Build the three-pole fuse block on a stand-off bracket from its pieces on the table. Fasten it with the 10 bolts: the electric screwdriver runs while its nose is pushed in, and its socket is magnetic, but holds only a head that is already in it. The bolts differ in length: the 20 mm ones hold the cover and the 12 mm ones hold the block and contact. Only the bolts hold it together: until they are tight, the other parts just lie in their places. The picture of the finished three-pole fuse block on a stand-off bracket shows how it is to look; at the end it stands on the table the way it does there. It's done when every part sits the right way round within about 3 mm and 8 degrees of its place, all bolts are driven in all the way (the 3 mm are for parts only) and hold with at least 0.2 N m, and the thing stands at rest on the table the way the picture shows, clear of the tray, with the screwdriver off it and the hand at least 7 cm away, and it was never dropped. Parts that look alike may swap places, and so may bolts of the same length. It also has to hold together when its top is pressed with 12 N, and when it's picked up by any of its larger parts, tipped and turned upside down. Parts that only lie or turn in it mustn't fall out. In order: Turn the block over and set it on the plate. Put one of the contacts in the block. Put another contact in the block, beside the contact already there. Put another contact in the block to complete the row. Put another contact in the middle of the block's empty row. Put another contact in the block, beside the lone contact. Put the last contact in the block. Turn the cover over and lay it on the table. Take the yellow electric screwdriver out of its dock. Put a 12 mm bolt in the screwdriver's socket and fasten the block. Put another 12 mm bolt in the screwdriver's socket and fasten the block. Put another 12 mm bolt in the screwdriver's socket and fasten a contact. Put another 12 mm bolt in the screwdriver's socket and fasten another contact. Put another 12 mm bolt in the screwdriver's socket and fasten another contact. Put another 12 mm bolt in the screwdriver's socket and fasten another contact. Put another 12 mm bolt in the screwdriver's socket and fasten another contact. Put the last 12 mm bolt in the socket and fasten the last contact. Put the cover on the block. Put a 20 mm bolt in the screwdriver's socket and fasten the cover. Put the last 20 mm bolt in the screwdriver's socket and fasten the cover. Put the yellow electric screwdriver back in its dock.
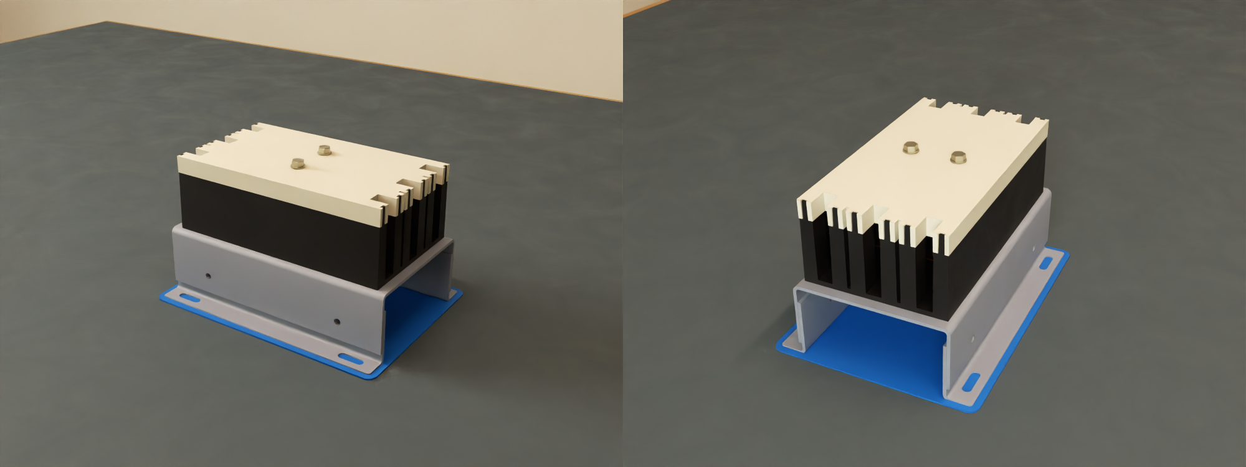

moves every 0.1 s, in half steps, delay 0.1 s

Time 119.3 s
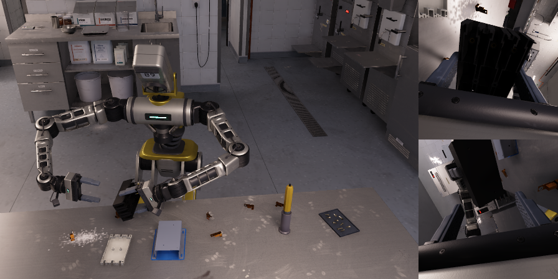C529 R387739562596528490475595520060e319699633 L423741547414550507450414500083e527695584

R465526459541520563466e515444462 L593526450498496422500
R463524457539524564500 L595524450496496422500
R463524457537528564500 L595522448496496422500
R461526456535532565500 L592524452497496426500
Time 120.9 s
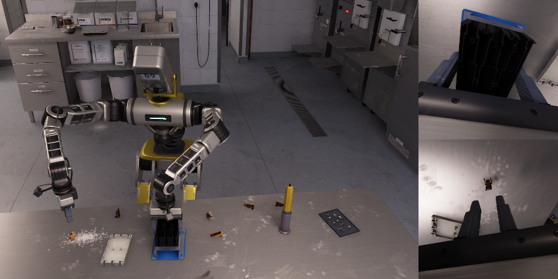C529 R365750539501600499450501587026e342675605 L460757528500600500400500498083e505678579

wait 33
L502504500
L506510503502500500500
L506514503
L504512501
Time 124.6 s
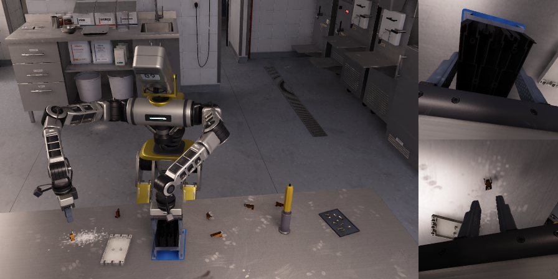C529 R365750539501600499450501587026e342675605 L461758528500600500400500498083e505679579

L502510500
L500508500
L500508502
hold
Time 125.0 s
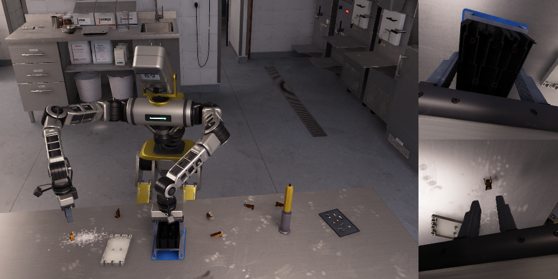C529 R365750539501600499450501587026e342675605 L461760528500600500400500498083e505680579

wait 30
L500504502
L500502500
L500498500
L500494500
L500492500
hold
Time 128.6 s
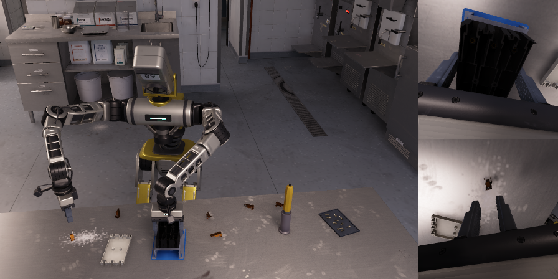C529 R365750539501600500450501587026e342675605 L461759528500600500400500498083e505679579

hold
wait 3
L498502502502500500500
L495504503
L496506501502502500500
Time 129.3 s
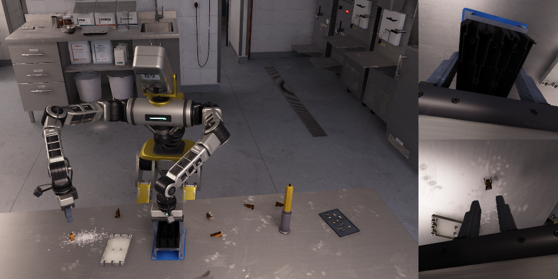C529 R365750539501600499450501587026e342675605 L461759528499600501400499498083e505680579

hold
L500504500
L500506500
hold
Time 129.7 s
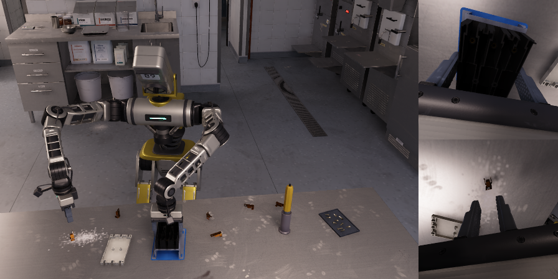C529 R365750539501600499450501587026e342675605 L460760528499600501400499498083e505680579

hold
hold
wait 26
L500504502502500500523
hold
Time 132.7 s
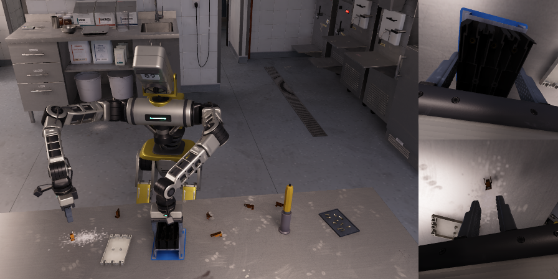C529 R365750539501600499450501587026e342675605 L460760528500600501400500498085e504680579

hold
hold
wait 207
R500502500 L500498500
R500520500 L500474498
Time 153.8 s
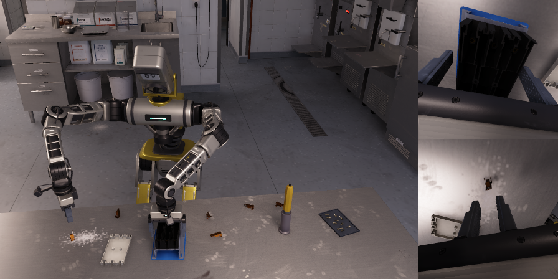C529 R365750539501600499450501587026e342675605 L460761528499600502400499498106e504681579

R500540502502498500500 L500448498500502500500
R500552502e495536493 L505434507501522508500
R498554502 L513436517503548517460
R498548502498500502500 L520444522502564523460
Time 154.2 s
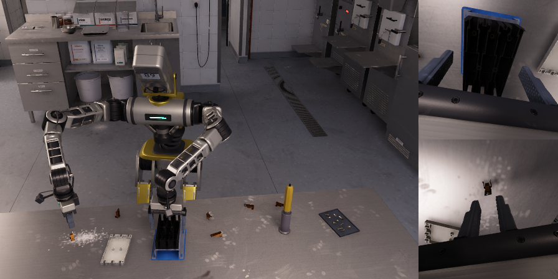C529 R365760539501600501449500586026e342682603 L461748530494600503401494515105e510674581

R500540500 L520456524502570525460
R500526498500500500500 L518462524499570526460
R500516498 L520466524497570528461
R502510500 L520466524495570530500
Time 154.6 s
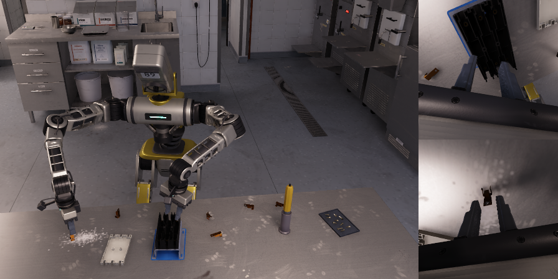C529 R365767539500600500449500586026e342685602 L466739535478597509425477562026e524675584

R500508500 L520466522492570531500
R498506500 L520466522488568532500
L522466524486568534500
L520466526483566536500
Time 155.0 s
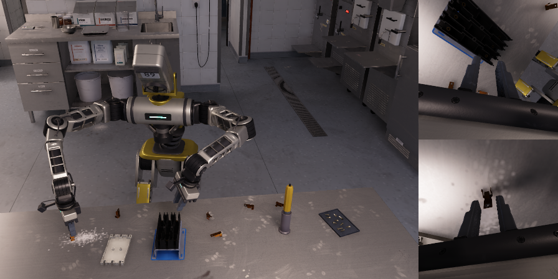C529 R365768539500600500449500586026e343685602 L470733539464592515465471589026e532678587

L520464524479564535500
L518466522480558533500
L519468520480552531500
L515476517483544527500
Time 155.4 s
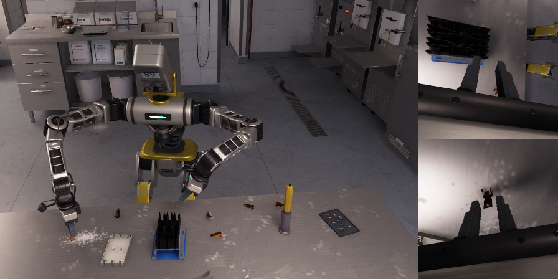C529 R365768539500600500449500586026e343685602 L474724544449583523519485597026e542683592

L512480514483534523500
L508486510487524518500
L505490507492516513500
L501494504497510508500
